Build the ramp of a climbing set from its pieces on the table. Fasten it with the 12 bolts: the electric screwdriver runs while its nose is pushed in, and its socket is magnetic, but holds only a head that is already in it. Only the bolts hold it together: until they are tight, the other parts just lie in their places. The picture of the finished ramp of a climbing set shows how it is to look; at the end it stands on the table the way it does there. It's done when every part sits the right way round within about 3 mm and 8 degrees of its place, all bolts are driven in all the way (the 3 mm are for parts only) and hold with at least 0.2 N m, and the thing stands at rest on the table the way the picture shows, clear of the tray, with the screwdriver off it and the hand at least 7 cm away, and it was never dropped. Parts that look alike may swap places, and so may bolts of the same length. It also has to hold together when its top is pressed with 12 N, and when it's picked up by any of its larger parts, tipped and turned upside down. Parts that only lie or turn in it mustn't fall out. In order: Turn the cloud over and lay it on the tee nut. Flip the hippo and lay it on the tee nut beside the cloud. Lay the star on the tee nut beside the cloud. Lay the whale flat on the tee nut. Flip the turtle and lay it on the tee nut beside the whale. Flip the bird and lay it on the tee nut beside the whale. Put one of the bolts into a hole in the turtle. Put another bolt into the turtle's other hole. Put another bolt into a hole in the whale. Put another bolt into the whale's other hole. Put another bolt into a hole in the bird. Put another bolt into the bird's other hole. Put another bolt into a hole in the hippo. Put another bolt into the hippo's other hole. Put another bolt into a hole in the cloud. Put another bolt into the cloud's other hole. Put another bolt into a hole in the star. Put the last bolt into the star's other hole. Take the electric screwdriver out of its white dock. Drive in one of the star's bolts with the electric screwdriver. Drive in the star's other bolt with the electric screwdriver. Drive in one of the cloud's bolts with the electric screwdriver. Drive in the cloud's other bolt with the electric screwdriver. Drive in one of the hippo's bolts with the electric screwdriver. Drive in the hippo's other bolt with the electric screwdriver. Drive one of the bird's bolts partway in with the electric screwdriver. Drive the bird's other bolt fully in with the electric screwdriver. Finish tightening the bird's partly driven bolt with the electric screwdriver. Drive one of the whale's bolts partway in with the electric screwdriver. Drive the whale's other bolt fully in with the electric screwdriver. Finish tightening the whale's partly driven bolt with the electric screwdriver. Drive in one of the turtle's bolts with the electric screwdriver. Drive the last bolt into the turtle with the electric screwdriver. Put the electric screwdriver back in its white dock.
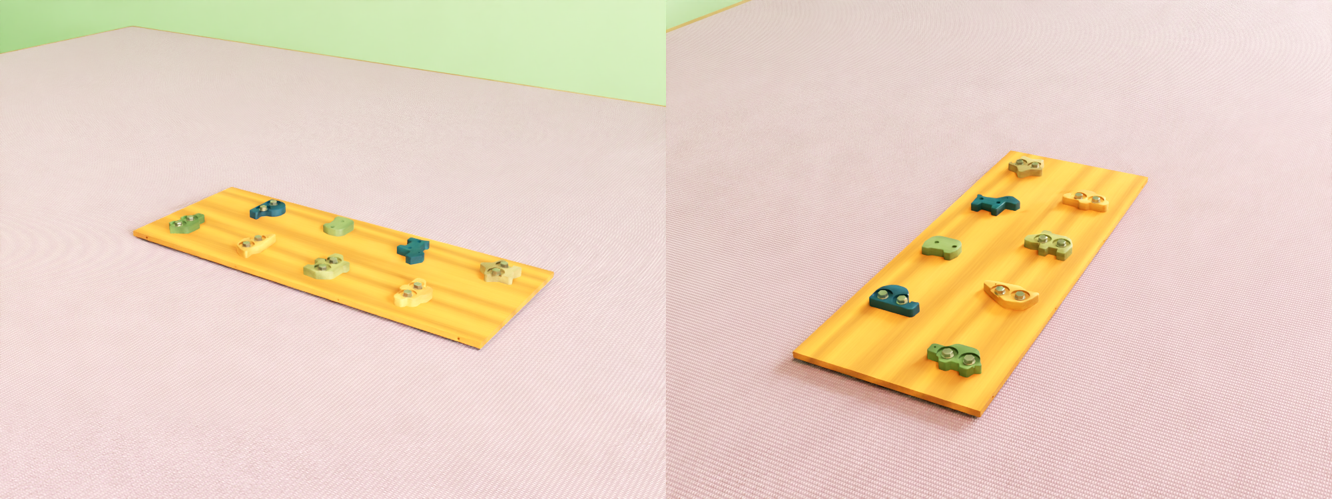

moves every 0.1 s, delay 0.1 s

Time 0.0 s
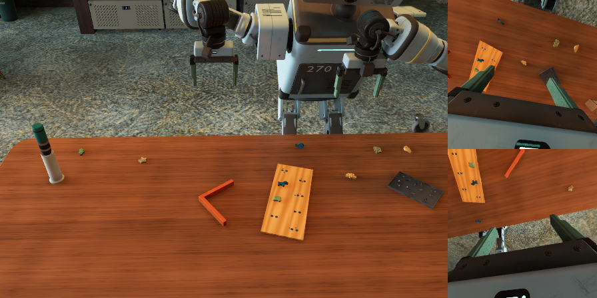C538 R489647512500600500400500498110e463607583 L598654507500600500600500502110e668629515

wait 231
L499500499499500501500
L497501497498500502500
L495501495497501502500
L493502492496501503500
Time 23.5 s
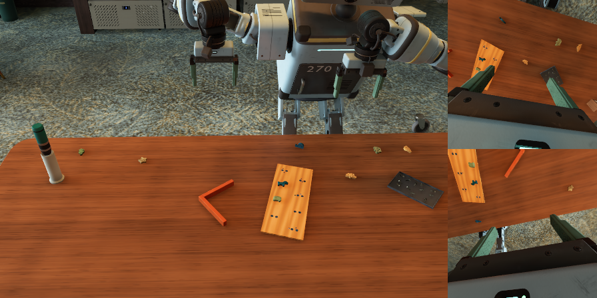C538 R489647512500600500400500498110e463607583 L597654506498600498600502502110e668629515

L490502490494501505500e501498500
L488502488493502506500
L486500485491503507500e502498501
Re500502500 L484500483490503508500
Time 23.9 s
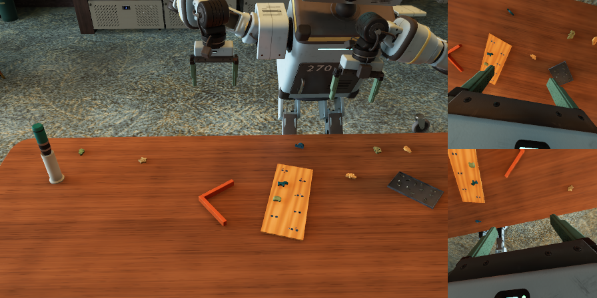C538 R489647512500600500400500498110e463606583 L592655501491599489600509499110e669629515

L483497481488503508500
L482495479486505509500
L481497477485506510500e504501500
L479491476483507510500
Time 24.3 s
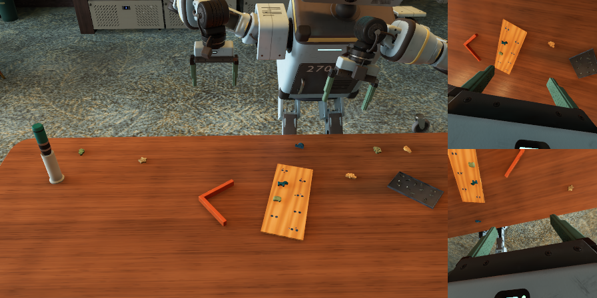C538 R489647512500600500400500498110e463606583 L585654494479594474598519491110e669628515

L478488476481509510500e504497501
L477485477479510509500
L476480478477512509500e504497501
L475477480476514509500
